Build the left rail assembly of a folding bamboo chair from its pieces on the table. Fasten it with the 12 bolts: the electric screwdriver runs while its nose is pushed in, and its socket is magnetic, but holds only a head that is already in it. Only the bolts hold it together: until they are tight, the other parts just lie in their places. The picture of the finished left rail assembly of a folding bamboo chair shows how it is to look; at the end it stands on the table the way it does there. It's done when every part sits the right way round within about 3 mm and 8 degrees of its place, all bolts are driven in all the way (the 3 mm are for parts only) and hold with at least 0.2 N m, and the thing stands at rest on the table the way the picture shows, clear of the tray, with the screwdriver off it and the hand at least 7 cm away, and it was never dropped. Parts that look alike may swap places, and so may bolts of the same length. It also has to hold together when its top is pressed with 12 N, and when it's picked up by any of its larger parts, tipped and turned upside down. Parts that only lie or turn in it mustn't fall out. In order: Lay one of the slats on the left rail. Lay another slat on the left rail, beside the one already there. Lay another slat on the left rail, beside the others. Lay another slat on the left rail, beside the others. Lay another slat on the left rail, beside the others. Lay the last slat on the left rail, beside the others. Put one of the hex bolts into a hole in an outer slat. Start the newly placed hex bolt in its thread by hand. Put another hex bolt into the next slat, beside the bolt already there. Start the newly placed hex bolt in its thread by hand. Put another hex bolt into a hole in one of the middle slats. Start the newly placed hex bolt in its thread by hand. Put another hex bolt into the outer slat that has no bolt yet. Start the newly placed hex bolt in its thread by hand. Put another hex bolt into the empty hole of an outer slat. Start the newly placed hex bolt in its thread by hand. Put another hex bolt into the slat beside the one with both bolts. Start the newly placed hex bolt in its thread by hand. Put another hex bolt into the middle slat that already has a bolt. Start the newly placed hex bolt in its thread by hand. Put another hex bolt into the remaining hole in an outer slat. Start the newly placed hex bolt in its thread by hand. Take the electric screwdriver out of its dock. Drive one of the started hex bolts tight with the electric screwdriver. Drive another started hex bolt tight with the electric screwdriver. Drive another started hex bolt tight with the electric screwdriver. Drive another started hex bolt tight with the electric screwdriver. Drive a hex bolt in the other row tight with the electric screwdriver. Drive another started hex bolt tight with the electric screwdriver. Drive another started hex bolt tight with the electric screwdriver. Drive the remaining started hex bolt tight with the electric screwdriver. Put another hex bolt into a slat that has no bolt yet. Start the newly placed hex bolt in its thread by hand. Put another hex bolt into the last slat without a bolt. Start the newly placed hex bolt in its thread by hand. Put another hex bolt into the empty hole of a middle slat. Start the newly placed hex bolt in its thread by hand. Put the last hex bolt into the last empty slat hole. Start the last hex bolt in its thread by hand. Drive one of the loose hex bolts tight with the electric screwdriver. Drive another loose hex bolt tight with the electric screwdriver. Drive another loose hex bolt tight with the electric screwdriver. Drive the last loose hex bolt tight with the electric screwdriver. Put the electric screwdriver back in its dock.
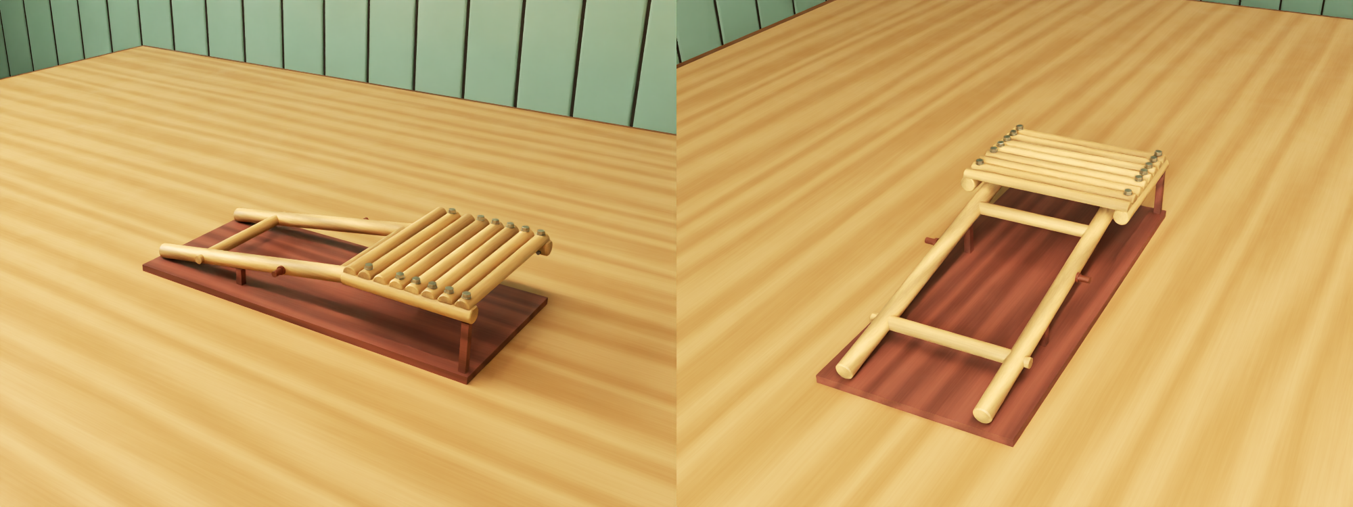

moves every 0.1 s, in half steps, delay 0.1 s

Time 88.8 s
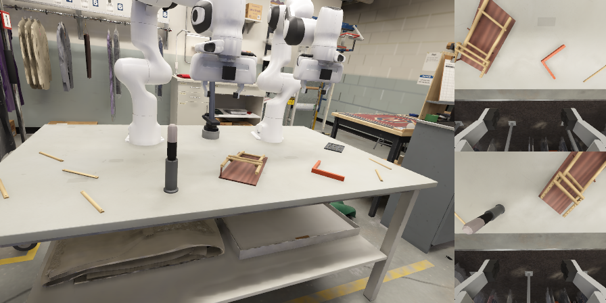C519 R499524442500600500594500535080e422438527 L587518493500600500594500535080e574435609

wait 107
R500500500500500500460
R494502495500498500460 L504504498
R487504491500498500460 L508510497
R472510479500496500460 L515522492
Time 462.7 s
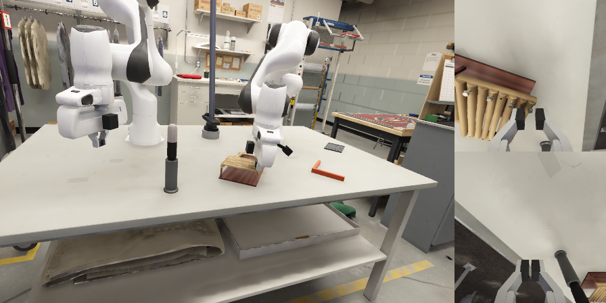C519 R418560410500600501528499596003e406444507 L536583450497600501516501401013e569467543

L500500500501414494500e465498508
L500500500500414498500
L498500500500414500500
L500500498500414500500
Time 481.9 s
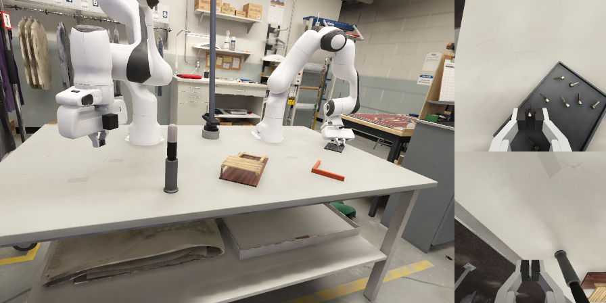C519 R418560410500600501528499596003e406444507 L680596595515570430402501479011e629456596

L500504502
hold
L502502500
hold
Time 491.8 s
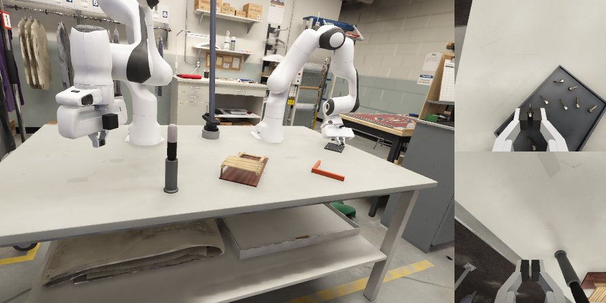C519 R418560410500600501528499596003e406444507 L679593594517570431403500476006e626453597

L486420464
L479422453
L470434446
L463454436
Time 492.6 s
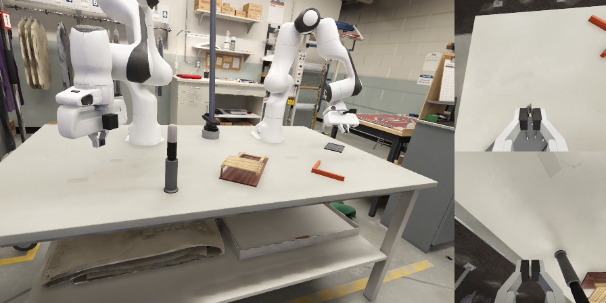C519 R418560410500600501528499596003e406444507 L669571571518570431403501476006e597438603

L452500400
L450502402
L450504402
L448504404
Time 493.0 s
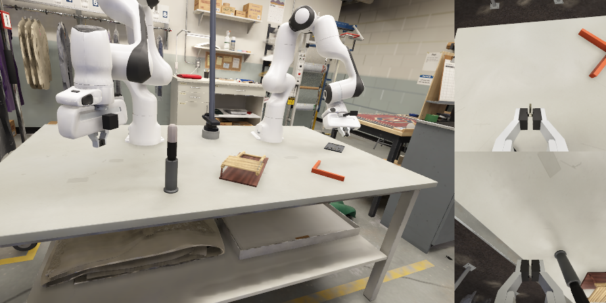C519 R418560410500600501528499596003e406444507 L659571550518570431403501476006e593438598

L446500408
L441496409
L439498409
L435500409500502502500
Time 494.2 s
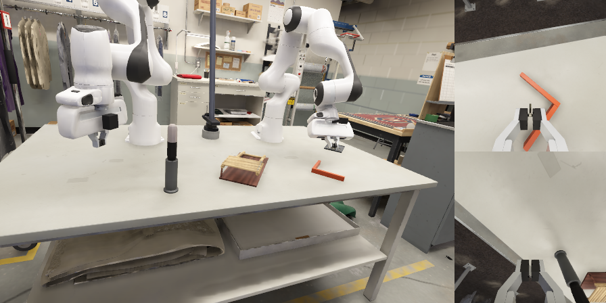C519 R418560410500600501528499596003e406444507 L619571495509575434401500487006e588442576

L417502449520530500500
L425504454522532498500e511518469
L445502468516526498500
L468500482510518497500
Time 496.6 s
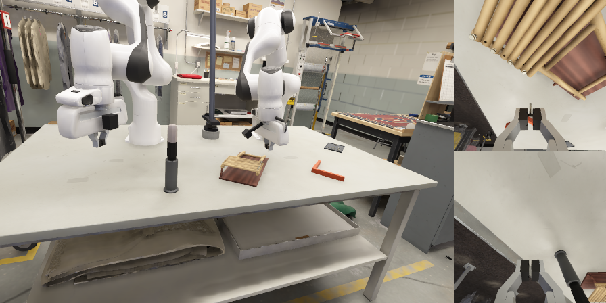C519 R418560410500600501528499596003e406444507 L545572473517598506466500594006e544453567

L400502515504556462500e394550551
L404504518500552464500e395558561
L410506514498548466500e404564566
L424508512495540473500
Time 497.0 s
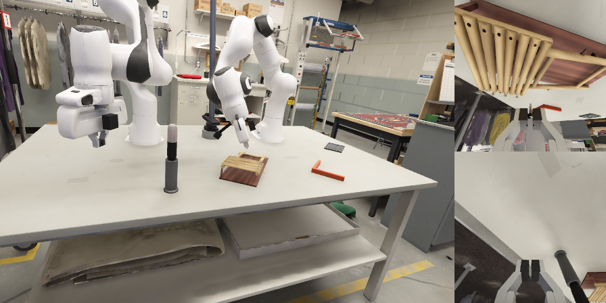C519 R418561410501600501528499596003e406444507 L524572476543590498505500600006e523463577

L443508510494530479500
L467506507495518487500
L479506504499510494500
hold
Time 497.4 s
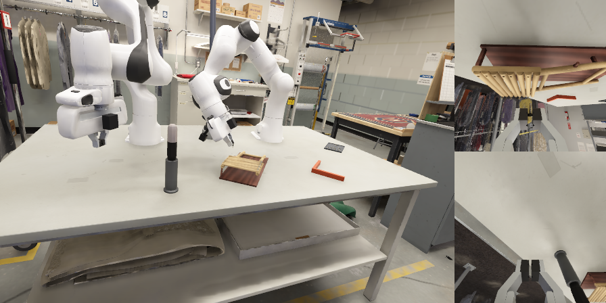C519 R418561410500600501528499596003e406444507 L511573478555582484528500596006e512470585

L496502500
hold
hold
hold
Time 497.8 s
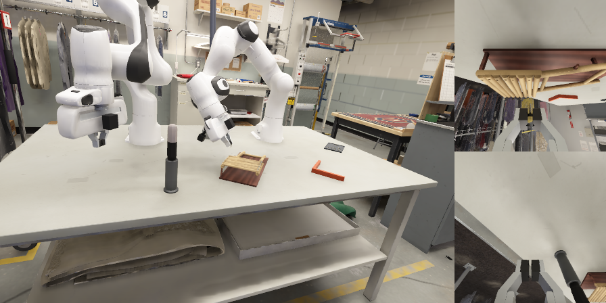C519 R418560410500600501528499596003e406444507 L510573478555582483529500596006e512471585

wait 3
L500502500
L500506500
L500512500e487516505
L498520500e479528510
L496526500
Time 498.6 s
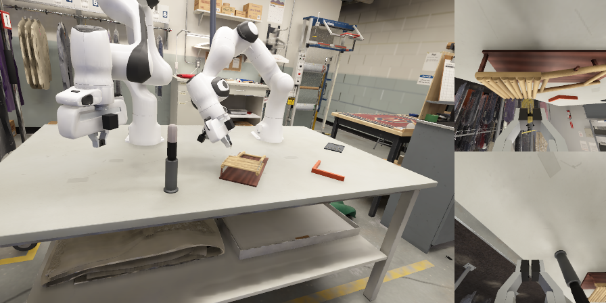C519 R418560410500600501528499596003e406444507 L511575478555582483529500596006e511472585

L498526498
L500524498
L500518500
L498510500
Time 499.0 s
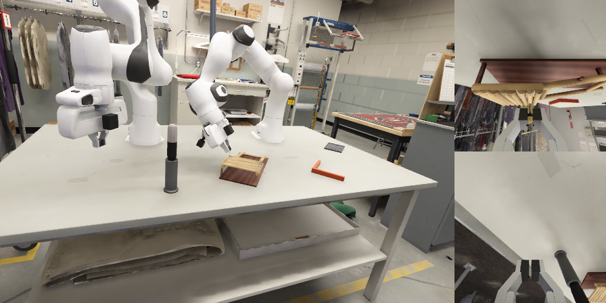C519 R418560410500600501528499596003e406444507 L510580478555581483529500596006e508477585

hold
hold
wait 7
L500502500
L500504500
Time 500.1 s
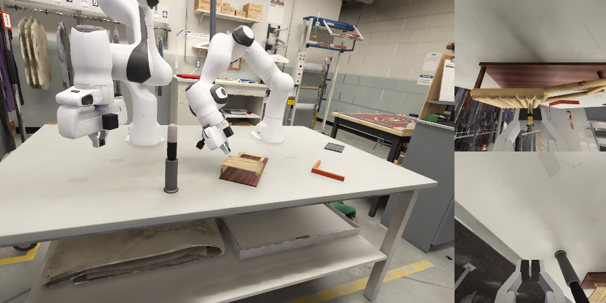C519 R418560410500600501528499596003e406444507 L510581477555582483529500596006e508477585

L502504500
L502504498
hold
L500504500
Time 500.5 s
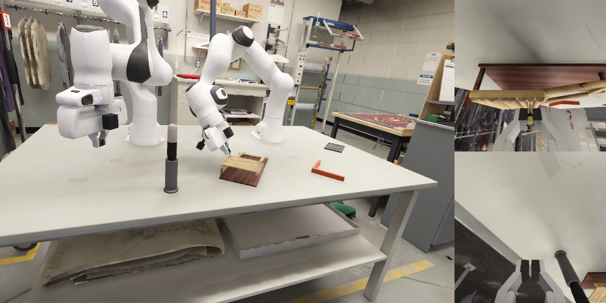C519 R418560410500600501528499596003e406444507 L510582477555582483529500596006e508478584

L500502500
hold
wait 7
L500502500
L500504500
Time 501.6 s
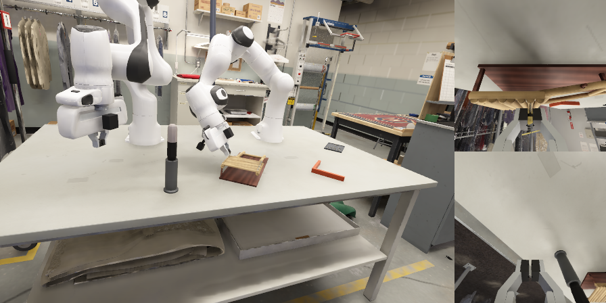C519 R418560410500600501528499596003e406444507 L510582477555582483529500596006e508478584

hold
hold
hold
hold
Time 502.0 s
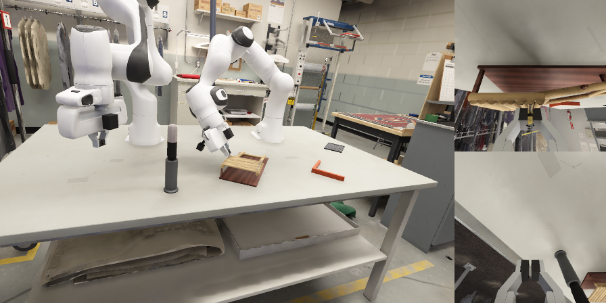C519 R418560410500600501528499596003e406444507 L510583477555582483529500596006e508478584

hold
hold
hold
L498500500
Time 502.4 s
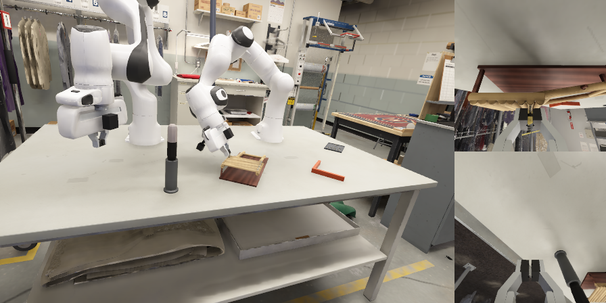C519 R418560410500600501528499596003e406444507 L510583477555582483529500596006e508478584

hold
L500502500
hold
hold
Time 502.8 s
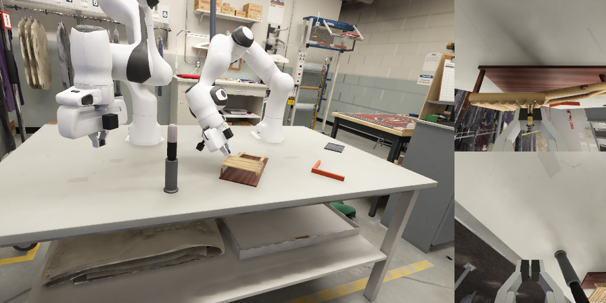C519 R418560410500600501528499596003e406444507 L510583477555582483529500596006e508478584

L500502502
L500504502
Le493508505
L500502500
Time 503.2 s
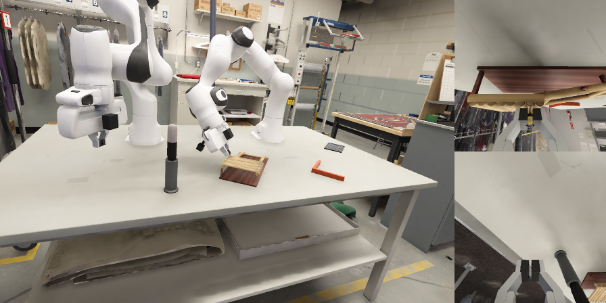C519 R418560410500600501528499596003e406444507 L510583478555582483529500596006e507478584

L500502500
hold
L500502500
L500502500
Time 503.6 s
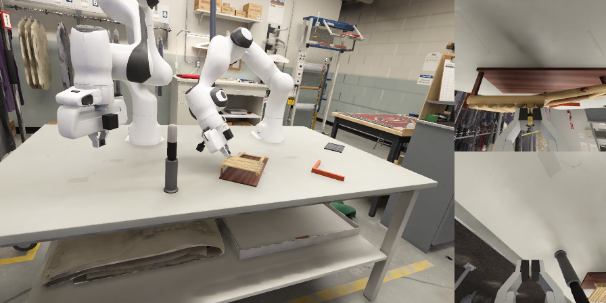C519 R418560410500600501528499596003e406444507 L510584478555582483529500596006e507479585

hold
hold
hold
hold
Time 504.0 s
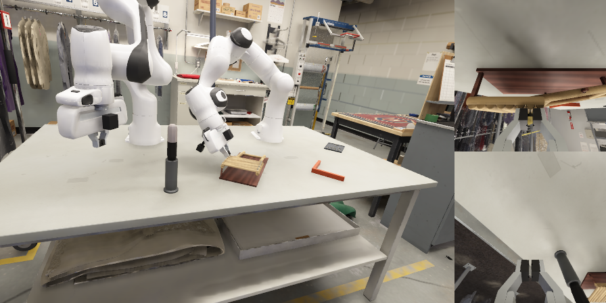C519 R418560410500600501528499596003e406444507 L510584478555582483529500596006e507480584

L500500500500500500507
L500498500
L500498500500500500514
L500498500500500500507
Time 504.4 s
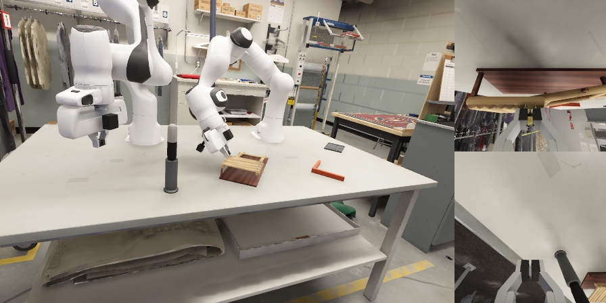C519 R418560410500600501528499596003e406444507 L510584478555582483529500596006e507480584

L500500500500500500497
L500500500500500500497
L500500500502500502500
L502500500503500506500
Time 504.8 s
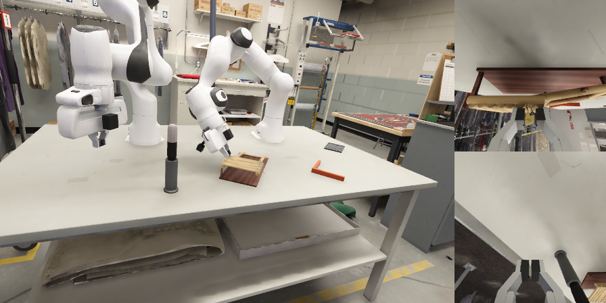C519 R418560410500600501528499596003e406444507 L510584478555582483529500596016e507479584

L504498498504500515500
L504498498508500523500
L502496498509500531500
L502496498512500536500
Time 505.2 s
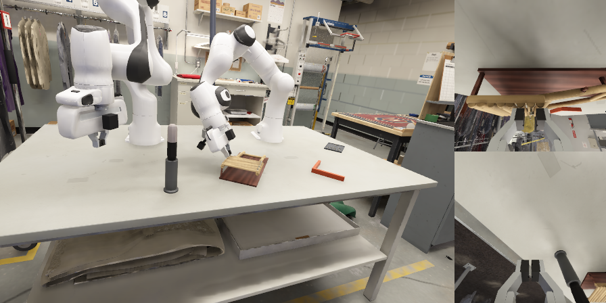C519 R418560410500600501528499596003e406444507 L511584477547587486529500596014e510475582

L502496498514500540503
L504498498514500540500
L502498500512498538500
L502498500510494535497
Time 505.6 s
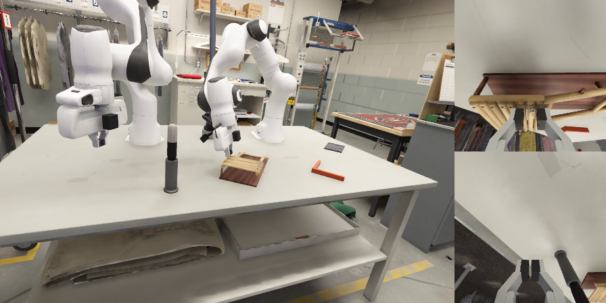C519 R418560410500600501528499596003e406444507 L511583477522597493530500595017e521466575

L500498500509494529500
L500498498506494521500
L498500500505494513500
L500502500503494506500
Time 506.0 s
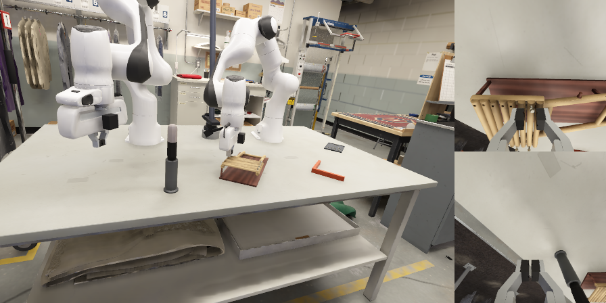C519 R418560410500600501528499596003e406444507 L511583477502600499526501596014e529461569

hold
L500500500500498500500
L502500500500498500503
hold
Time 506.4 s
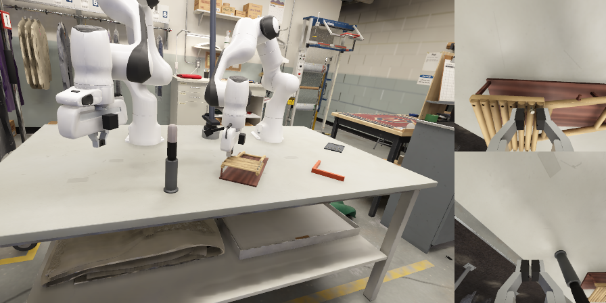C519 R418560410500600501528499596003e406444507 L511583477499600500524500597014e530461569

hold
L500500500500500498497
hold
L500500500500500500497
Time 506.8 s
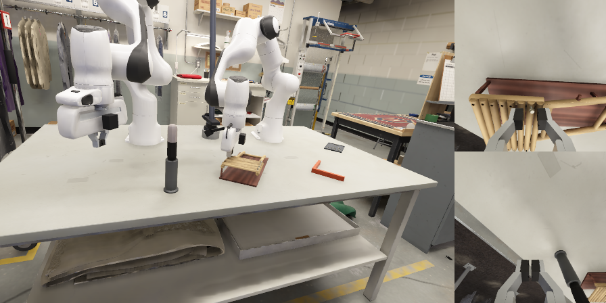C519 R418560410500600501528499596003e406444507 L511583477499600500523500597016e530461569

hold
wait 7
L500502502
L500502502500500500497
L500500500500500500508
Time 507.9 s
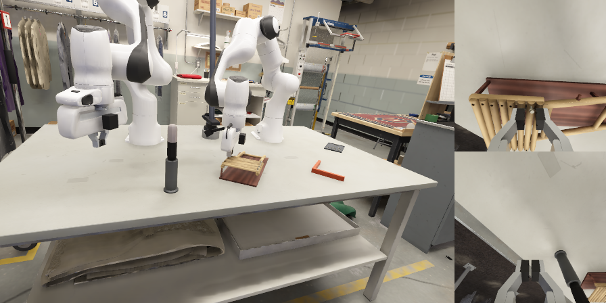C519 R418560410500600501528499596003e406444507 L511583477499600500523500597013e530461569

hold
L500500500500500500497
hold
hold
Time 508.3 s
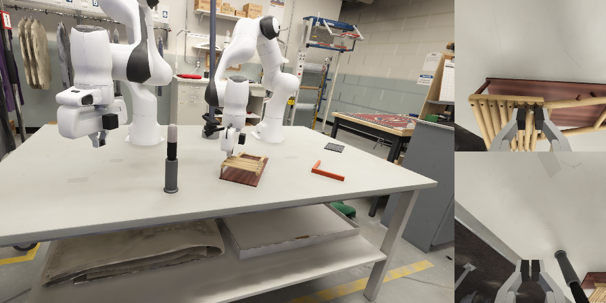C519 R418560410500600501528499596003e406444507 L511583477499600500523500597011e530461569

L500500500500500500497
hold
L500500500500502500500
L500500500500520500508
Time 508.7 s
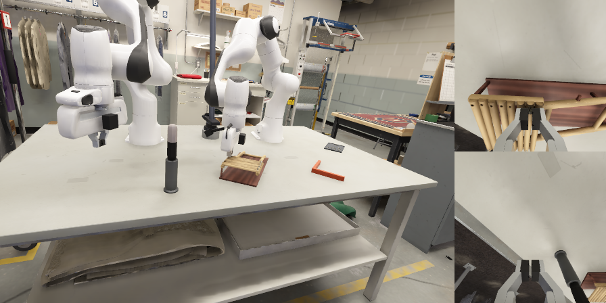C519 R418560410500600501528499596003e406444507 L511583477499600500523500597005e530461569

L500502500500544500500
L500502500500574500500
L500502500500598500500
L500502500500612500500
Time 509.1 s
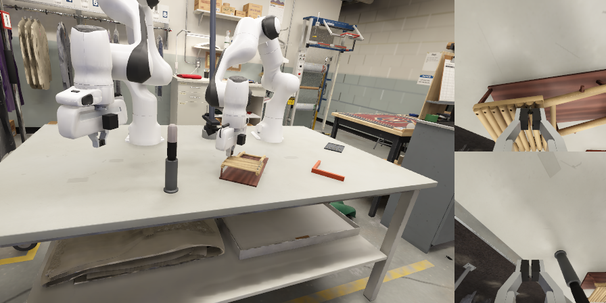C519 R418560410500600501528499596003e406444507 L511583477500600500552500586005e532461567

L500502500500614500500e522494486
L500502500500614500500
L500502500500614500500
L500502500500616502500
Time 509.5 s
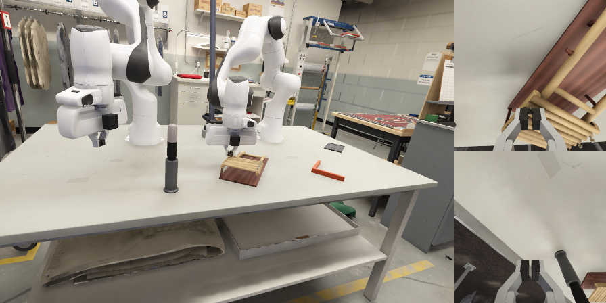C519 R418560410500600501528499596003e406444507 L511583477500600501598500519005e537459564

L500502500500616502500
L498502500500614500500
L498504498500614500500e517500488
L498504498500614500500
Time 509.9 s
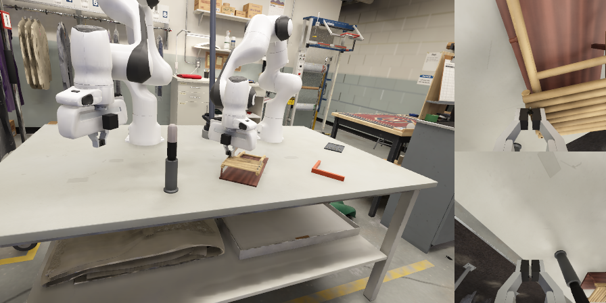C519 R418560410500600501528499596003e406444507 L511584477500600501579501438005e544458561

L498504500500614502500
L500504500500614502500
L500504500500616502500
L500504498500616500500
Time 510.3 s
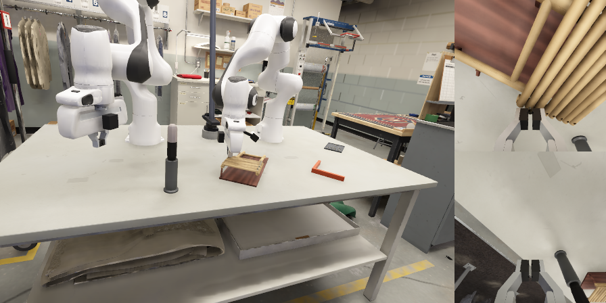C519 R418560410500600501528499596003e406444507 L511584477501600501505501400005e549457558

L500504498500614500500e519502488
L500504498500614500500
L500502498500614500500
L500502498500614502500
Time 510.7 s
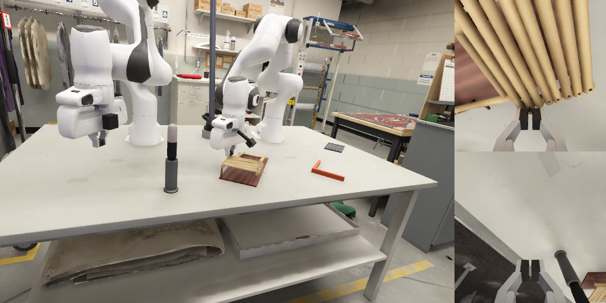C519 R418560410500600501528499596003e406444507 L511584477501600501428501431005e554457556

L500502498500614502500
L500502498500614500500
L500502498500614500500e521506488
L500502498500614500500
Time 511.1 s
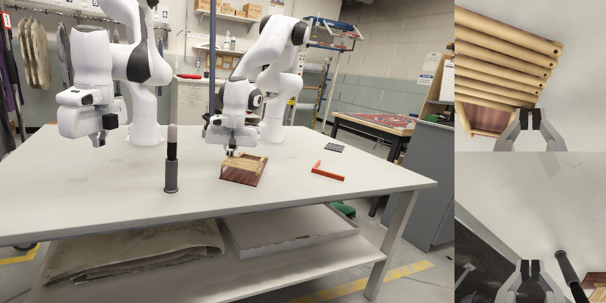C519 R418560410500600501528499596003e406444507 L511584477501600500400501509005e560458553

L500502498500614500500
L500504500500596500500
L498504500502572502500
L498502500502540500500
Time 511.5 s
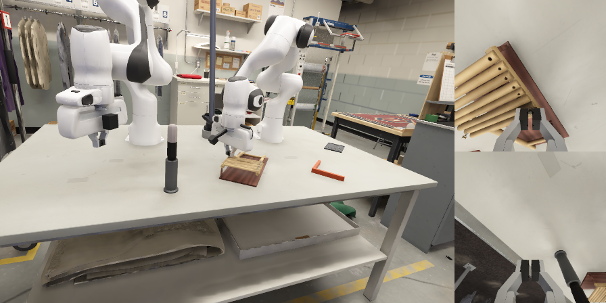C519 R418560410500600501528499596003e406444507 L511584477501600499437501578005e565459551

L500500500500514500500
L500498500
L502496500
hold
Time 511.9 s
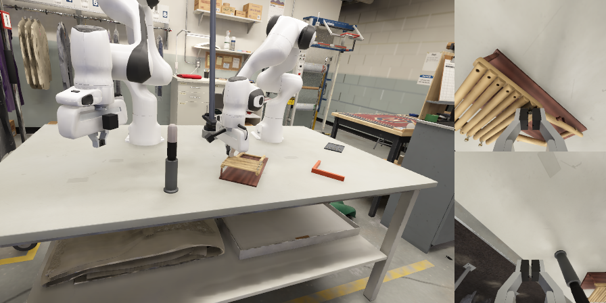C519 R418560410500600501528499596003e406444507 L511583477500600499452501588005e567459550

hold
hold
hold
hold
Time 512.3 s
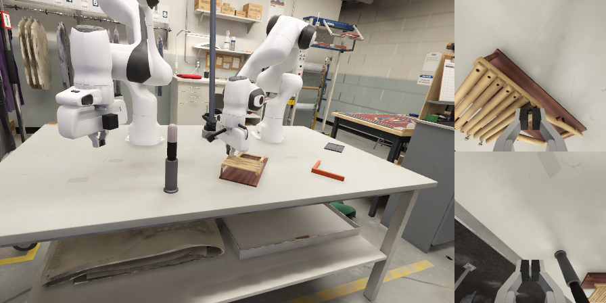C519 R418561410500600501528499596003e406444507 L511583477500600499452501588005e567459550

hold
hold
hold
hold
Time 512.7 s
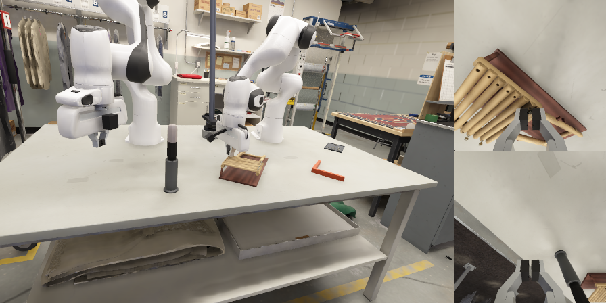C519 R418560410500600501528499596003e406444507 L511583477500600499452501588005e567459550

hold
hold
hold
hold
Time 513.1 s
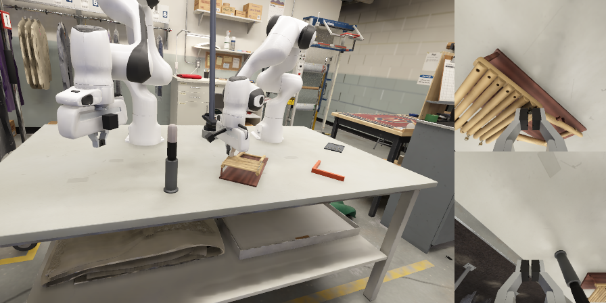C519 R418560410500600501528499596003e406444507 L511583477500600499452501588005e567459550

hold
hold
hold
L500502500
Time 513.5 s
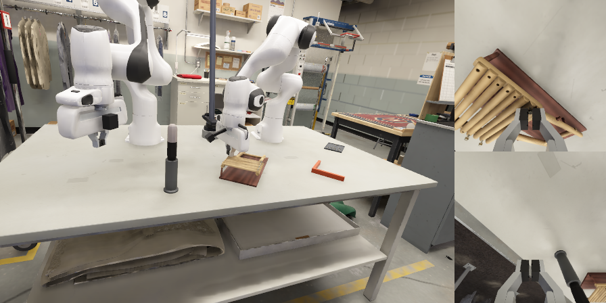C519 R418560410500600501528499596003e406444507 L511583477500600499452501588005e567459550

L500504500500500500514
L500504500500500500508
hold
L498502500500500500497
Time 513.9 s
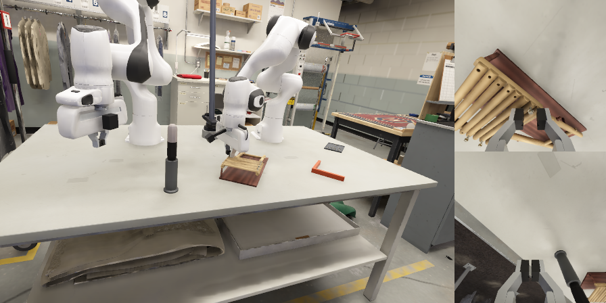C519 R418560410500600501528499596003e406444507 L511584477500600499452501588019e567460550

hold
hold
L500500500500500500497
hold
hold
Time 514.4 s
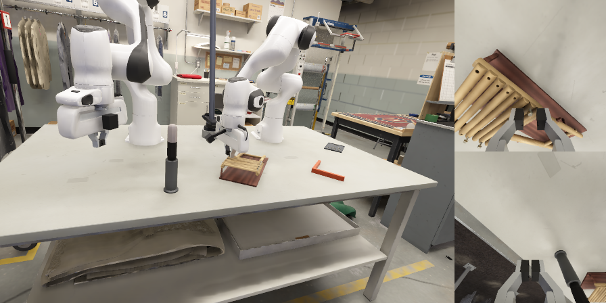C519 R418560410500600501528499596003e406444507 L511584477500600500452501588016e567460550

L500500500500500500508
hold
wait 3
L500500500500500500503
hold
